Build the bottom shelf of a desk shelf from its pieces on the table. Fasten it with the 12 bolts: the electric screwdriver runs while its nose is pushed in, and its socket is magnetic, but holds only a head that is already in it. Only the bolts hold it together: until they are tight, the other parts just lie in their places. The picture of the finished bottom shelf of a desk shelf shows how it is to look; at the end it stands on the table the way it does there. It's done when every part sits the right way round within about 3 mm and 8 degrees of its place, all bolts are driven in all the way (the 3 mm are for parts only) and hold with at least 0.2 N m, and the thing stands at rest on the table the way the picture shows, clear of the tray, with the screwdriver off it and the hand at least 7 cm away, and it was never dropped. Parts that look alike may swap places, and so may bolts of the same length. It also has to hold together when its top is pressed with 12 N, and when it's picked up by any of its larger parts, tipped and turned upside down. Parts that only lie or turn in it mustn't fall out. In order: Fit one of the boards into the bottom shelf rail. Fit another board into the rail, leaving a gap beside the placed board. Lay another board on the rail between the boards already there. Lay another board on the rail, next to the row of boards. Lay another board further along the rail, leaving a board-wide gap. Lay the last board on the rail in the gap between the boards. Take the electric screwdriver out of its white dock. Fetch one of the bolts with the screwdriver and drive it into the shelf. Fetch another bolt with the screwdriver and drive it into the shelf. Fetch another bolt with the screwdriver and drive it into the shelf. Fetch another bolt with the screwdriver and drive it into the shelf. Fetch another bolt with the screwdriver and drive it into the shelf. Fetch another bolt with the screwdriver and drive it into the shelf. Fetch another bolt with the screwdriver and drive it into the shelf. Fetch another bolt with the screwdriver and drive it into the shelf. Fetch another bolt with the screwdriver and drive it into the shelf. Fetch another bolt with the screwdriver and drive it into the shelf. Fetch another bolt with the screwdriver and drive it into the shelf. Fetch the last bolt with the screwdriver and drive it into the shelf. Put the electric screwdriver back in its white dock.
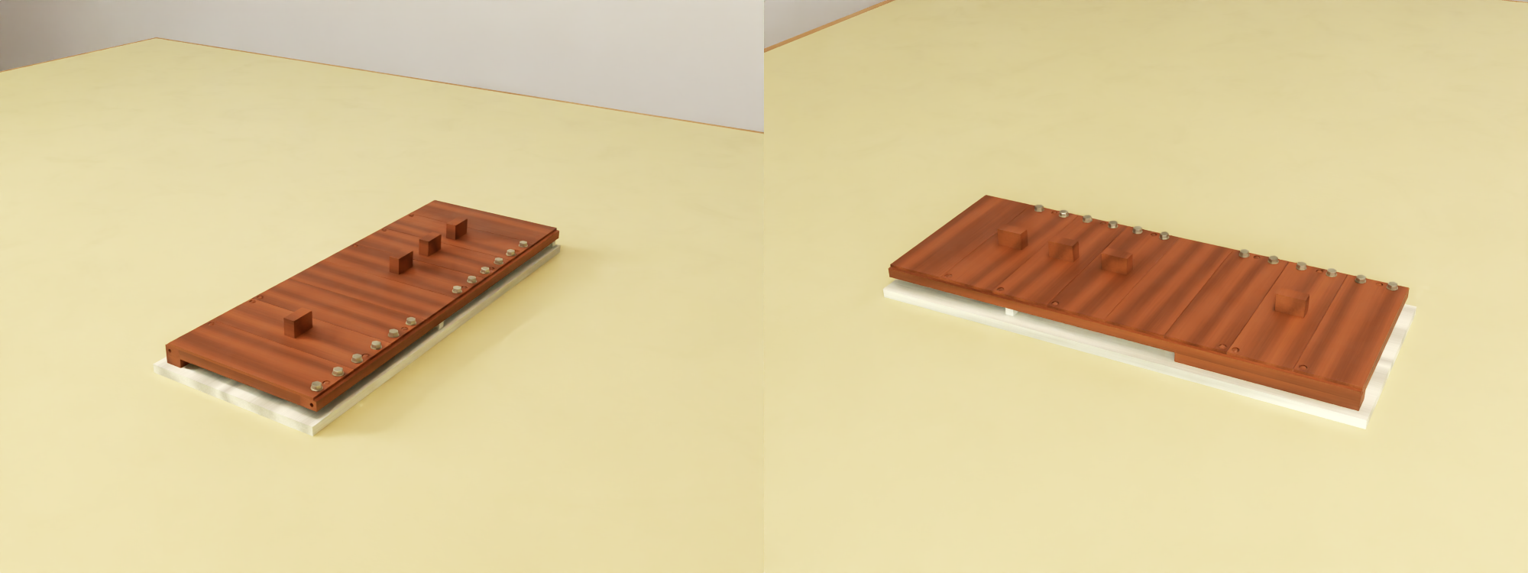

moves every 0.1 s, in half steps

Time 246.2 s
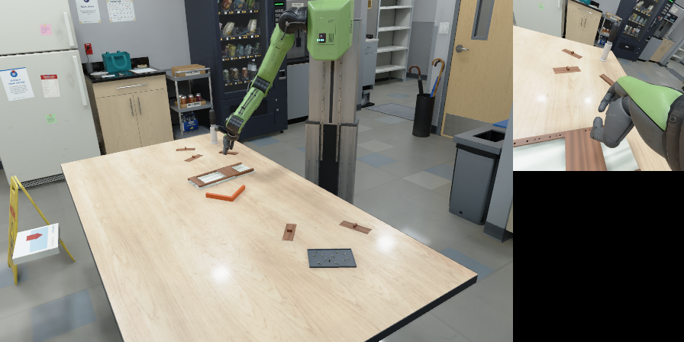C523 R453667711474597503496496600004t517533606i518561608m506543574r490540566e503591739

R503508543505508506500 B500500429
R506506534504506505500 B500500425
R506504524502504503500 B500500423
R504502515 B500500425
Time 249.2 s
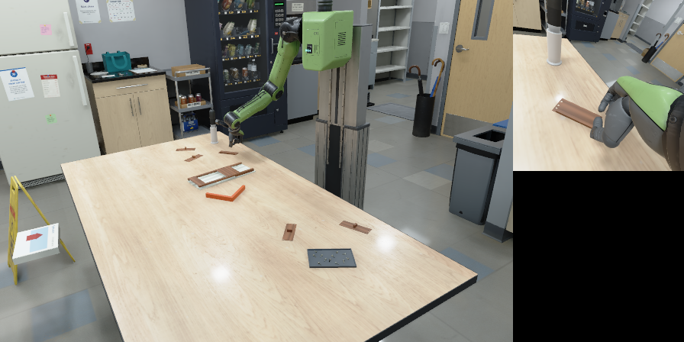C523 R460680764479597509538499593004t517533606i518561608m506543574r490540566e519604770

hold
hold
hold
R500502500
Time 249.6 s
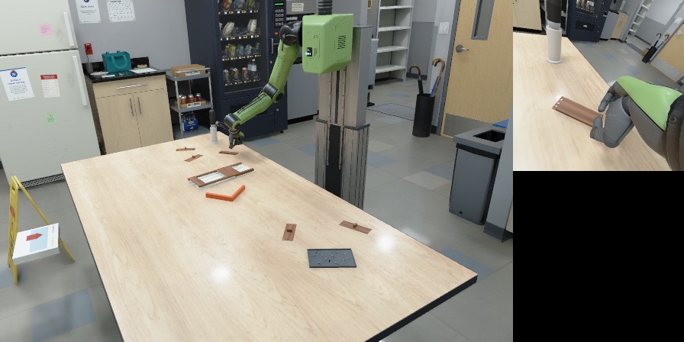C523 R460681765479597510537499593004t517533606i518561608m506543574r490540566e519606771

hold
hold
hold
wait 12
R500504500
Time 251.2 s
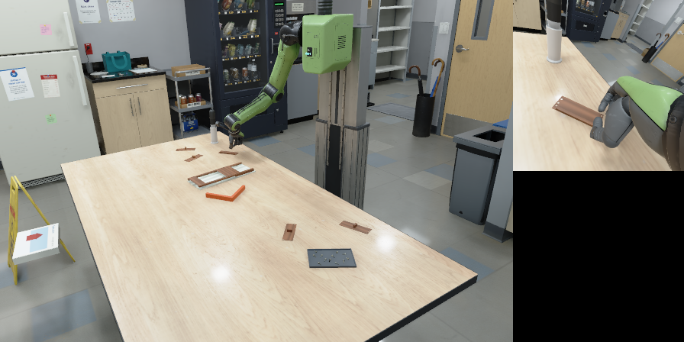C523 R460681765479597510537499593004t517533606i518561608m506543574r490540566e519606771

R500524500498500497500
R500544497495502494500
R500542497
R502530499498502497500
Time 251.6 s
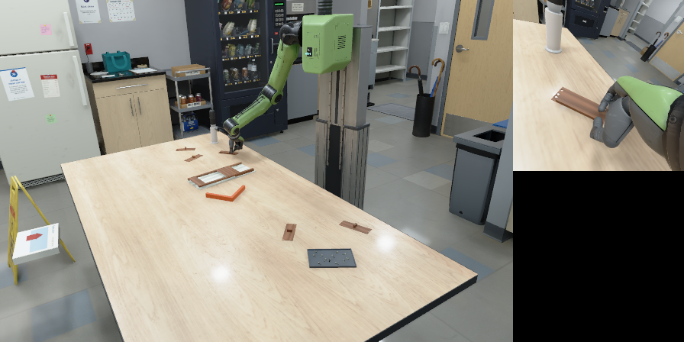C523 R460689764482598508538500592004t517533606i518561608m506543574r490540566e517607766

R503518500
R502512499499500498500
R499508498
R499506498499500498500
